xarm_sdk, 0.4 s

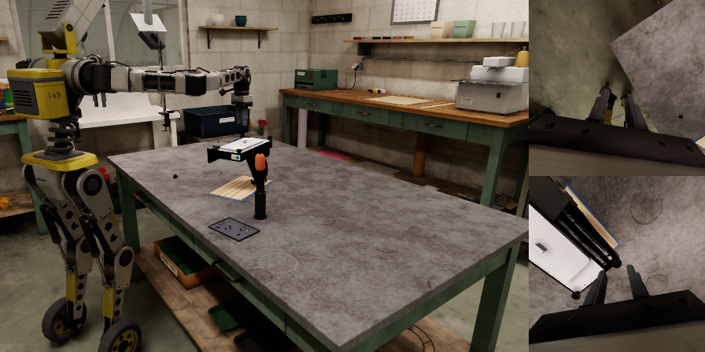R 513 -489 1016, 1 0 -100, 50 87 0, 35. L 401 260 1053, 0 0 -100, 34 -94 0, 30. Base. Camera -930 -1355 1336, 84 44 -32, 46 -89 0
right.set_servo_cartesian([513.0, -489.0, 1015.6, 179.8, 0.5, 150.1])
right.set_gripper_position(274)
left.set_servo_cartesian([400.9, 260.5, 1053.3, -179.9, 0.2, 20.0])
left.set_gripper_position(230)
base.move(0.0, 0.0, 0.0)

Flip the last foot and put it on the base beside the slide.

right.set_servo_cartesian([513.8, -488.7, 1037.4, 179.8, 0.3, 150.0])
right.set_gripper_position(251)
left.set_servo_cartesian([401.0, 260.4, 1053.2, -179.9, 0.2, 20.0])
